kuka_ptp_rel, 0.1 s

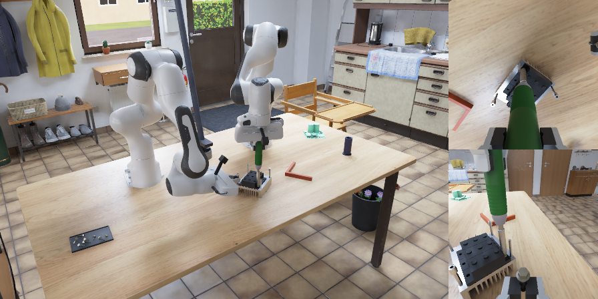R joints 13 24 -8 139 103 82 18, 514 -142 139, 17 98 -14, 98 -17 -1, 4. L joints 17 11 24 121 -6 49 19, 494 -8 237, 0 -1 -100, -42 -91 1, 30. Camera 1548 -870 845, -76 50 -41, 56 83 -3

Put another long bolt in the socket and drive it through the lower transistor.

R: GRIP(4.4)
L: PTP_REL {A1 -0.08, A2 -0.91, A3 0.11, A4 -0.79, A5 0.55, A6 1.61, A7 -0.36}
L: GRIP(0.2)
